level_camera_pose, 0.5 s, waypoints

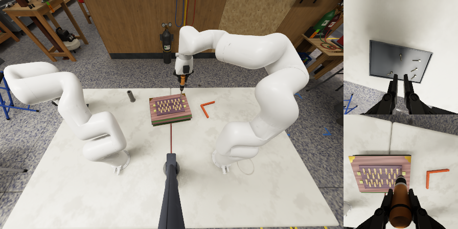R 72 511 598, 0 100 -2, 98 1 19, 31. L -764 729 511, 0 100 0, 40 0 -92, 12. Camera 794, 0 85 53, 100 0 0
R518628400500600498598501519031 L309682378500600500540500408012

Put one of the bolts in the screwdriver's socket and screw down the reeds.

R518629399499600498598501519000
